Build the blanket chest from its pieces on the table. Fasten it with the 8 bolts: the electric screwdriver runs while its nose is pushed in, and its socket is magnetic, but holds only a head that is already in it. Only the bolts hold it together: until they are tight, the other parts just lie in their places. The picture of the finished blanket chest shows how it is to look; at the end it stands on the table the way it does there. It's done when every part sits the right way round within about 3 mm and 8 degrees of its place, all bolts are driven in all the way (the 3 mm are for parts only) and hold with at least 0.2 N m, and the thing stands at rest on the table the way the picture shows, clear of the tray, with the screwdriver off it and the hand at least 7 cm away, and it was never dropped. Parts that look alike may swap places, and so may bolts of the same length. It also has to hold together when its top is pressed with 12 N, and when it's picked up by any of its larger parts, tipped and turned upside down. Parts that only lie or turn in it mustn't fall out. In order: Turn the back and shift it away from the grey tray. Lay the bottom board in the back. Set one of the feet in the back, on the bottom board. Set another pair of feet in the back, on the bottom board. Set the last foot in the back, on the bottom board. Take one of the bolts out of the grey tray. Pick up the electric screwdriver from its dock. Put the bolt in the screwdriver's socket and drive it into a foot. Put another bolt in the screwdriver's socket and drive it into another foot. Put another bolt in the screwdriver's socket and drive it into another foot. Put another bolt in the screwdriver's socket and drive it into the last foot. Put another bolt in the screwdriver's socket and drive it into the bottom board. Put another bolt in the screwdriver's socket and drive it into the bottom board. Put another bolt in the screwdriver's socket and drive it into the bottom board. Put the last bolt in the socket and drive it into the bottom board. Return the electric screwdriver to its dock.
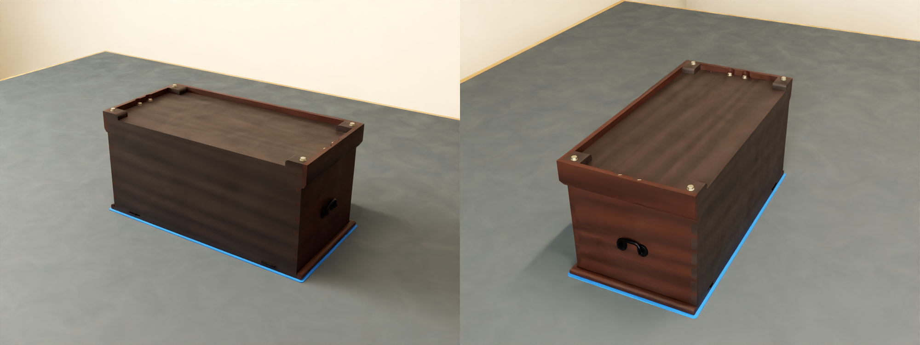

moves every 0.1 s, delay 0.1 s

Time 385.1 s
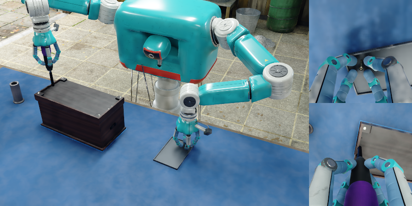C534 R399646536501600498546498411023t500482622i518500622m500518622r483500622e374602604 L530706485500600500505500400020t500517623i517500623m500483623r484500623e601637486

Rt499523486i469498479m495466475r533498476
Rt499523486i469498479m495466475r533498477
Rt499523486i469498479m495466475r533498477
Rt499523486i469498479m495466475r533498476
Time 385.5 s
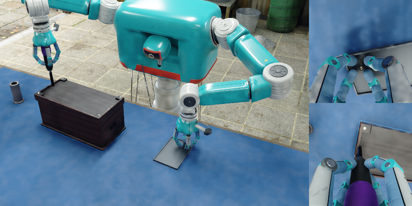C534 R399646536501600498546498411023t500482622i518500622m500518622r483500622e374602604 L530706485500600500505500400020t500517623i517500623m500483623r484500623e601637486

Rt499523486i469498479m495466475r533498476
Rt499523486i469498479m495466475r533498476 Lt500497500i497500500m500503500r503500500
R500502501t499523486i469498479m495466475r533498477 L500498500t500495500i495500500m500504500r504500500
R500499501t499523486i469498479m495466475r533498477 Lm500505500r504500500
R500494501t499523486i469498479m495466475r533498477 Lt500495500i495500500m500505500r505500500
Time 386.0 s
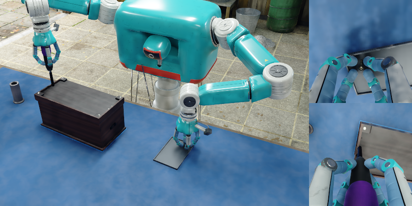C534 R399646536501600499546498411023t500482622i518500622m500518622r483500622e374602604 L530706485500600500505500400015t500514623i514500623m500486623r486500623e601637486

R500488501t499523486i469498479m495466475r533498476 Lt500495500i495500500m500505500r505500500
R500482501t499523485i469498478m495466474r535498473 Lt500495500i495500500m500505500r505500500
R501477501t499523486i469498478m495466475r535498473 Lt500495500i495500500m500505500r505500500
R501481501t499523486i469498479m495466475r535498474 L501498501t500495500i495500500m500501500r501500500
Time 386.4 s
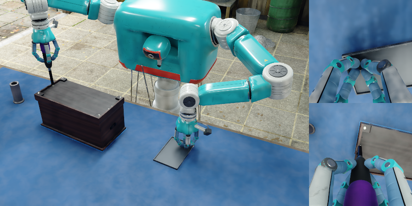C534 R398642536501600499546499411023t500482622i518500622m500518622r482500622e375601604 L530706485500600500505500400006t500509623i510500623m500490623r490500623e601637486

R500487501t499523485i469498478m495466474r534498474 Lt500495500i494500500
R500492501t499523485i469498478m495466474r534498474 Lt500498498i496500497m500505497r505500497
R501495501t499523486i469498478m495466475r535498474 L500499501t500495496i491500494m500512493r511500494
Rt499523486i469498478m495466475r535498474 L496499502
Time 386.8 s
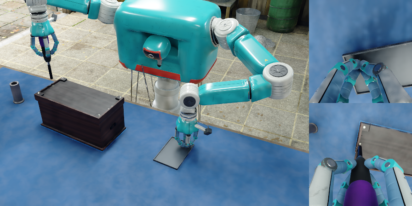C534 R398637536501600499546499411023t500482622i518500622m500518622r482500622e375599603 L530705485500600500505500400002t500505624i506500624m500490624r491500624e601637486

Rt499523486i469498478m495466475r535498474 L493499502t500495498i493500497m500508497r508500497
R500498500t499523485i469498478m495466474r534498474 L493499502t500499500i498500500m500500501r500500501
Rt499523485i469498478m495466474r534498474 L494499502t500501501i501500501m500496502r496500502
Rt499523486i469498478m495466475r535498474 L496499502t500503500i503500500m500494501r495500501
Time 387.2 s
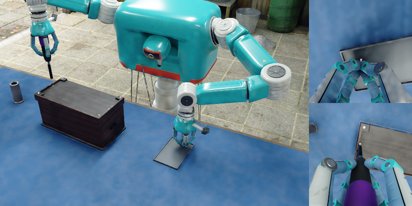C534 R398636536501600499546499411023t500482622i518500622m500518622r482500622e375599603 L528705486500600500505500400000t500505623i506500623m500494622r494500623e598638485

Rt499523486i469498478m495466475r535498474 Lt500509500i508500500m500490501r491500500
Rt499523486i469498478m495466475r535498474 L500498501t500515500i514500500m500488500r488500500
Rt499523486i469498478m495466475r534498474 L501495501t500512500m500491500r491500500
Rt499523486i469498478m495466475r534498474 L501490500t500507500i508500500m500495500
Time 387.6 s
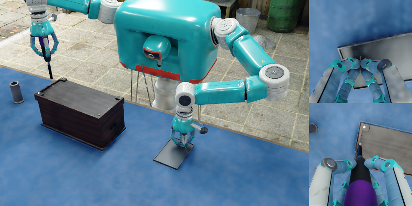C534 R398637536501600499546499411023t500482622i518500622m500518622r482500622e375599603 L527705486500600500505500400013t500512623i511500623m500486623r488500623e598638485

Rt499523486i469498478m495466475r535498474 L501485500t500501500
Rt499523486i469498478m495466475r535498474 L500480501
Rt499523486i469498478m495466475r535498474 L500477501r499500500e501485499
Rt499523486i469498478m495466475r535498474 L501483500
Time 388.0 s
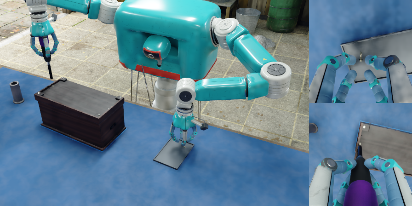C534 R398637536501600499546499411023t500482622i518500622m500518622r482500622e375599603 L527698486500600500505500400024t500519623i519500623m500482623r482500623e599633485

Rt499523486i469498478m495466475r534498474
Rt499523486i469498478m495466475r534498474 L501498501
Rt499523486i469498478m495466475r535498474
Rt499523486i469498478m495466475r535498474
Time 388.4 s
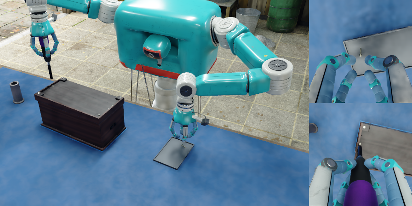C534 R398637536501600499546499411023t500482622i518500622m500518622r482500622e375599603 L527696486500600500505500400024t500519623i519500623m500482623r481500623e599632485

Rt499523486i469498478m495466475r535498474
Rt499523486i469498478m495466475r535498474
Rt499523486i469498478m495466475r535498474
Rt499523486i469498478m495466475r535498474
Rt499523486i469498478m495466475r535498474
Rt499523486i469498478m495466475r535498474
Rt499523486i469498478m495466475r535498474
Rt499523486i469498478m495466475r535498474
Rt499523486i469498478m495466475r535498474
Rt499523486i469498478m495466475r535498474
Rt499523486i469498478m495466475r535498474
Rt499523486i469498478m495466475r535498474
Rt499523486i469498478m495466475r535498474
Rt499523486i469498478m495466475r535498474
Rt499523486i469498478m495466475r535498474
Rt499523486i469498478m495466475r535498474
Rt499523486i469498478m495466475r535498474
Rt499523486i469498478m495466475r535498474
Rt499523486i469498478m495466475r535498474
Rt499523486i469498478m495466475r535498474
Rt499523486i469498478m495466475r535498474
Rt499523486i469498478m495466475r535498474
Rt499523486i469498478m495466475r535498474
Rt499523486i469498478m495466475r535498474
Rt499523486i469498478m495466475r535498474 Lt500498500i499500500m500501500r501500500
Rt499523486i469498478m495466475r535498474 Lt500498499i497500499m500503499r503500499
Rt499523486i469498478m495466475r535498474 Lt500493497i490500496m500510496r510500496
Rt499523486i469498478m495466475r535498474 Lt500488494i483500491m500517491r517500491
Rt499523486i469498478m495466475r535498474 Lt500487493i481500489m500519489r519500489
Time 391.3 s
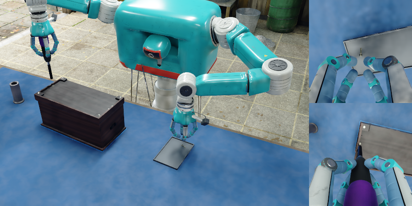C534 R398637536501600499546499411023t500482622i518500622m500518622r482500622e375599603 L527696486500600500505500400010t500512620i511500620m500489620r489500620e599632485

Rt499523486i469498478m495466475r535498474 Li487500493m500514493r513500493
Rt499523486i469498478m495466475r535498474 Lt500496498i493500497m500508496r507500497
Rt499523486i469498478m495466475r535498474 Lt500497499i495500498m500506497r505500498
Rt499523486i469498478m495466475r535498474 Lt500508505i509500506m500491505r491500506
Rt499523486i469498478m495466475r535498474 L501500500r491500505
Rt499523486i469498478m495466475r535498474 L503503498500499500500
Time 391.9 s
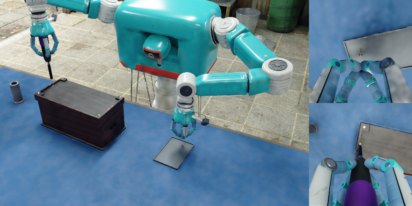C534 R398637536501600499546499411023t500482622i518500622m500518622r482500622e375599603 L527696486500600500505500400003t500509620i507500619m500492619r493500619e599632485

Rt499523486i469498478m495466475r535498474 L506510495
Rt499523486i469498478m495466475r535498474 L510516493500498500500
Rt499523486i469498478m495466475r535498474 L509517494
Rt499523486i469498478m495466475r535498474 L505514497500499500500
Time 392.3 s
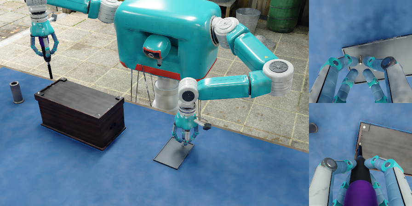C534 R398637536501600499546499411023t500482622i518500622m500518622r482500622e375599603 L529701484500600500507500400017t500516623i515500623m500485623r485500623e601634485

Rt499523486i469498478m495466475r535498474 L501509500
Rt499523486i469498478m495466475r535498474 L500504501
Rt499523486i469498478m495466475r535498474 L500501501
Rt499523486i469498478m495466475r535498474
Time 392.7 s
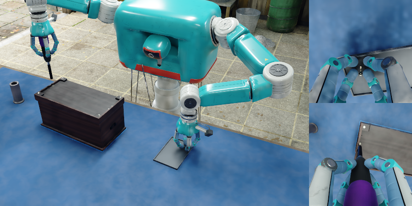C534 R398637536501600499546499411023t500482622i518500622m500518622r482500622e375599603 L530706483500600500508500400018t500516623i514500623m500485623r485500623e601636486

Rt499523486i469498478m495466475r535498474 Li502500501
Rt499523486i469498478m495466475r535498474 L501499500i503500501
Rt499523486i469498478m495466475r535498474
Rt499523486i469498478m495466475r535498474 Li504500501
Rt499523486i469498478m495466475r535498474 Lt500496500i499500501m500504500r503500500
Rt499523486i469498478m495466475r535498474 Lt500495500i497500501m500505500r504500500
Rt499523486i469498478m495466475r535498474 Lt500495500
Rt499523486i469498478m495466475r535498474 Lt500495500i496500501m500505500r505500500
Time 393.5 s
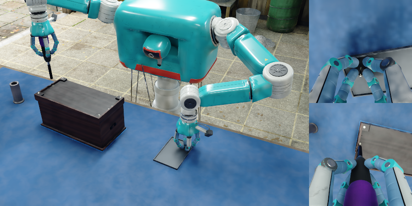C534 R398637536501600499546499411023t500482622i518500622m500518622r482500622e375599603 L530706483500600500508500400013t500513623i512500623m500487623r486500623e601636486

Rt499523486i469498478m495466475r535498474 L500499501t500495500i495500500m500505500r505500500
Rt499523486i469498478m495466475r535498474 Lt500495500i495500500m500505500
Rt499523486i469498478m495466475r535498474 Lt500495500i495500500m500505500r505500500
Rt499523486i469498478m495466475r535498474 Lt500495500i494500500m500506500r505500500
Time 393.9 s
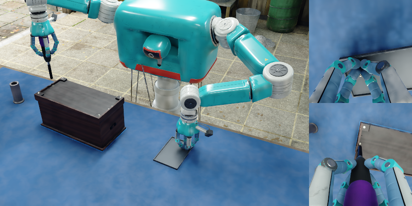C534 R398637536501600499546499411023t500482622i518500622m500518622r482500622e375599603 L531706483500600500508500400002t500507624i508500624m500492624r491500624e601636486

Rt499523486i469498478m495466475r535498474 Lr506500499
Rt499523486i469498478m495466475r535498474 Lt500492496i489500495m500510495r510500495
Rt499523486i469498478m495466475r535498474 Lt500487493i483500490m500517490r516500491
Rt499523486i469498478m495466475r535498474 Lt500486492i481500488m500518488r518500489
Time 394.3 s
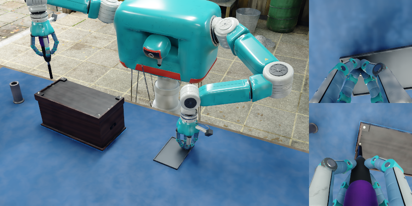C534 R398637536501600499546499411023t500482622i518500622m500518622r482500622e375599603 L531705483500600500508500400000t500506625i507500625m500494625r493500624e601636486

Rt499523486i469498478m495466475r535498474 Lt500481488i474500482m500524483r524500484
Rt499523486i469498478m495466475r535498474 L500499501
Rt499523486i469498478m495466475r535498474 L500495501
Rt499523486i469498478m495466475r535498474 L499494501i475500483
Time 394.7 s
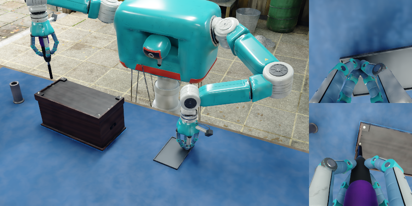C534 R398637536501600499546499411023t500482622i518500622m500518622r482500622e375599603 L531705483500600500508500400000t500505624i506500624m500495624r494500624e601636486

Rt499523486i469498478m495466475r535498474 L499489501
Rt499523486i469498478m495466475r535498474 L500481501
Rt499523486i469498478m495466475r535498474 L501475500
Rt499523486i469498478m495466475r535498474 L501478500
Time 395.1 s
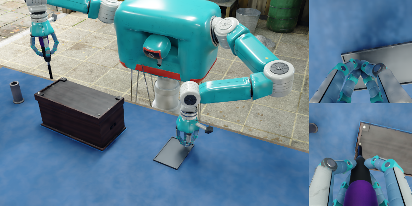C534 R398637536501600499546499411023t500482622i518500622m500518622r482500622e375599603 L530700483500600500508500400000t500505624i506500624m500495624r494500624e602633486

Rt499523486i469498478m495466475r535498474 L500483501
Rt499523486i469498478m495466475r535498474
Rt499523486i469498478m495466475r535498474 L501496501
Rt499523486i469498478m495466475r535498474
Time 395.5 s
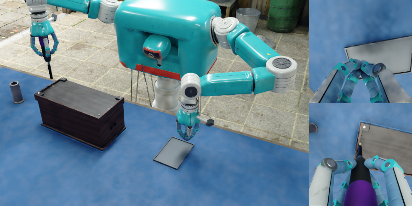C534 R398637536501600499546499411023t500482622i518500622m500518622r482500622e375599603 L530695483500600500508500400000t500505624i506500624m500495624r494500624e602631486

Rt499523486i469498478m495466475r535498474
Rt499523486i469498478m495466475r535498474
Rt499523486i469498478m495466475r535498474
Rt499523486i469498478m495466475r535498474
Rt499523486i469498478m495466475r535498474
Rt499523486i469498478m495466475r535498474
Rt499523486i469498478m495466475r535498474
Rt499523486i469498478m495466475r535498474
Rt499523486i469498478m495466475r535498474
Rt499523486i469498478m495466475r535498474
Rt499523486i469498478m495466475r535498474
Rt499523486i469498478m495466475r535498474
Rt499523486i469498478m495466475r535498474
Rt499523486i469498478m495466475r535498474
Rt499523486i469498478m495466475r535498474
Rt499523486i469498478m495466475r535498474
Rt499523486i469498478m495466475r535498474
Rt499523486i469498478m495466475r535498474
Rt499523486i469498478m495466475r535498474
Rt499523486i469498478m495466475r535498474
Rt499523486i469498478m495466475r535498474
Rt499523486i469498478m495466475r535498474
Rt499523486i469498478m495466475r535498474
Rt499523486i469498478m495466475r535498474
Rt499523486i469498478m495466475r535498474
Rt499523486i469498478m495466475r535498474
R503496500499500499500t499523486i469498478m495466475r535498474 L497496500500500501500
R506495498498500498500t499523486i469498478m495466475r535498474 L492493500501500502500
R511494495496500495500t499523486i469498478m495466475r535498474 L484487501503499504500
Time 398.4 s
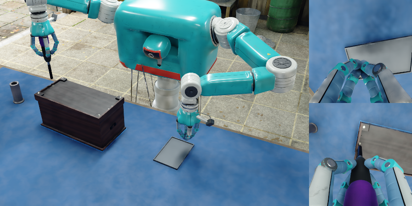C534 R399636536502600499546498411023t500482622i518500622m500518622r482500622e375599603 L530694483499600500508500400000t500505624i506500624m500495624r494500624e602631486

R516493493494500493500t499523486i469498478m495466475r535498474 L477483501505499506500
R522491490493500491500t499523486i469498478m495466475r535498473 L470479500506499508500
R526490488491500489500t499523486i469498478m495466475r535498473 L465475500507499510500
R528491486490500487500t499523486i469498478m495466475r535498474 L462472500508499510500
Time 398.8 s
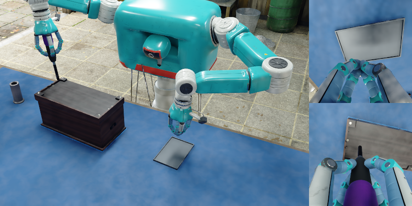C534 R406634532511599491545486412023t500482622i518500622m500518622r482500622e375599603 L520688483491599507509508401000t500505624i506500624m500495624r494500624e597630484

R528493486490500487500t499523486i469498478m495466475r535498474e500502499 L460472500508499510500
R528494485490500488500t499523486i469498478m495466475r535498474 L460471500508499511500e477497495
R528494485490500488500t499523486i469498478m495466475r535498473 L461471500508499511500
R529496485491500487500t499523486i469498478m495466475r535498473 L463472499507499510500
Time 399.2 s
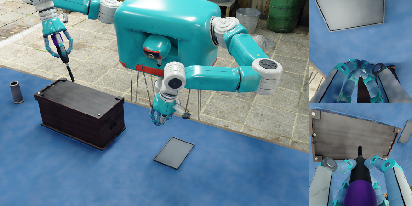C534 R418632525529593476540465415023t500482622i518500622m500518622r482500622e375601602 L502676483476595519508522403000t500505624i506500624m500495624r495500624e587630481

R530499484491500488500t499523486i469498478m495466475r535498474 L464475500507499509500
R531500483491500488500t499523486i469498478m495466475r535498474 L469478500506499508500
R532500483491500488500t499523486i469498478m495466475r535498474 L476482500505499507500
R533502483491500489500t499523486i469498478m495466475r535498473 L485487500503500505500
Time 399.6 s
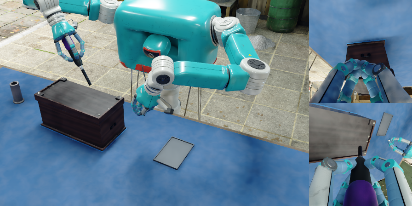C534 R432632517546581464532447421023t500482622i518500622m500518622r482500622e375605598 L486665483463588528506533406000t500505624i506500624m500495624r495500624e576629480

R533505482491500490500t499523486i469498478m495466475r535498473 L492493501502500503500
R531507482492500491500t499523486i469498478m495466475r535498474e503511484 L496496501
R529508484494500492500t499523486i469498478m495466475r535498474 L499498501
R524508487495500494500t499523486i469498478m495466475r535498474
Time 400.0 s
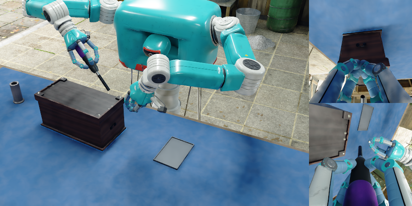C534 R446635508557568455523434429023t500482622i518500622m500518622r482500622e376610591 L481662483458585532505537407000t500505624i506500624m500495624r495500624e573629480

R519509489497500496500t499523486i469498478m495466475r535498473
R513506493498500498500t499523486i469498478m495466475r535498473
R508503496499500499500t499523486i469498478m495466475r535498474
R504500499t499523486i469498478m495466475r535498474
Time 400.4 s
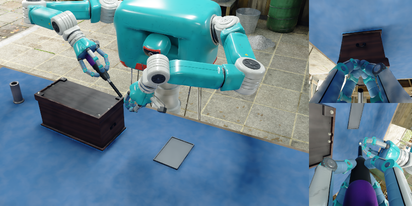C534 R455639503562562452518429432023t500482622i518500622m500518622r482500622e378614585 L481662483458585532505537407000t500505624i506500624m500495624r495500624e573629480

R501499500t499523486i469498478m495466475r535498474
Rt499523486i469498478m495467475r535498473
Rt499523486i469498478m495467475r535498473
Rt499523486i469498478m495467475r535498474
Rt499523486i469498478m495467475r535498474
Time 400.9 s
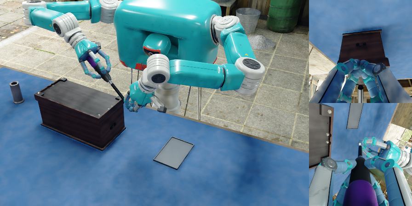C534 R456639502562561451518428432023t500482622i518500622m500518622r482500622e378615584 L481662483458585531505537407000t500505624i506500624m500495624r495500624e573629480

Rt499523486i469498478m495467475r535498473
Rt499523486i469498478m495467475r535498473
Rt499523486i469498478m495467475r535498473
Rt499523486i469498478m495467475r535498474
Rt499523486i469498478m495467475r535498474
Rt499523486i469498478m495467475r535498473
Rt499523486i469498478m495467475r535498473
Rt499523486i469498478m495467475r535498473
R502500501499500500500t499523486i469498478m495467476r535498474
R507507500497501500500t499523486i469498478m495467476r535498474
R511512500495502500500t499523486i469498478m495467476r535498474
R509509499t499523486i469498478m495467475r535498473
R505504499t499523486i469498478m495467475r535498473
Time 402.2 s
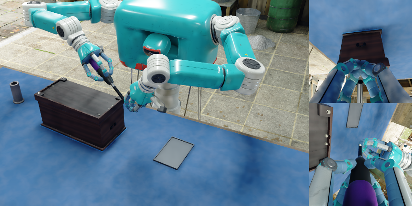C534 R459643501561559447517425436023t500482622i518500622m500518622r482500622e379617583 L481662483458585531505537407000t500505624i506500624m500495624r495500624e573629480

R503501499t499523486i469498478m495467475r535498473
R503500499t499523486i469498478m495467476r535498474
Rt499523486i469498478m495467476r535498474
R502498500497497503500t499523486i469498478m495467476r535498474
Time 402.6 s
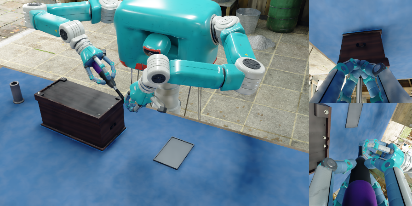C534 R460644500561559447516425436023t500482622i518500622m500518622r482500622e379617582 L481662483459585531505537407000t500505624i506500624m500495624r494500624e573629480

R502498500489489510500t499523486i469498478m495467476r535498473
R501499501481481516500t499523486i469498478m495467476r535498473
R501499501478478518500t499523486i469498478m495467476r535498474 L500498501
R501498500477478519500t499523486i469498478m495467476r535498474
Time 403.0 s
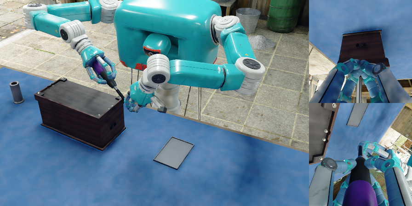C534 R460645500562559448536420452023t500482622i518500622m500518622r482500622e379618582 L481662483459585531505537407000t500505624i506500624m500495624r494500624e573629480

R501499500477479519500t499523486i469498478m495467476r535498473e500501499
R501499500477478519500t499523486i469498478m495467476r535498473 Le500500500
R501499501478478519500t499523486i469498478m495467476r535498473
R502496501483484515500t499523486i469498478m495467476r535498473
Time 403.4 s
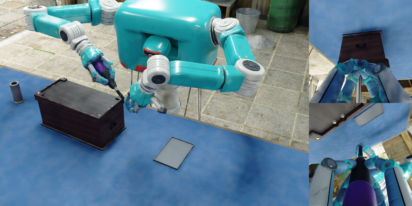C534 R460645500562559449567426497023t500482622i518500622m500518622r483500622e379619582 L481663482459585532505537407000t500505624i506500625m500495624r494500624e573630480

R503498500503501503500t499523486i469498478m495467476r535498473
R504493496519516493500t499523486i469498478m495467476r535498473
R506492496526523489500t499523486i469498478m495467476r535498473
R506492498526525488500t499523486i469498478m495467476r535498473
